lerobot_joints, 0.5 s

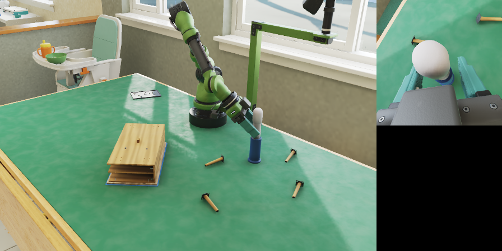R joints 7 28 65 129 32 33 -114, 116 366 128, -40 60 -69, 84 54 -2, 62. Camera 1105 1139 717, -59 -68 -42, -76 66 0
{"j1.pos": 7.0, "j2.pos": 28.1, "j3.pos": 64.7, "j4.pos": 128.9, "j5.pos": 32.0, "j6.pos": 32.8, "j7.pos": -113.6, "grip.pos": 66}

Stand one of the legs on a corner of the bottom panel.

{"j1.pos": 19.7, "j2.pos": 23.1, "j3.pos": 69.2, "j4.pos": 129.4, "j5.pos": 28.1, "j6.pos": 43.8, "j7.pos": -118.6, "grip.pos": 66}
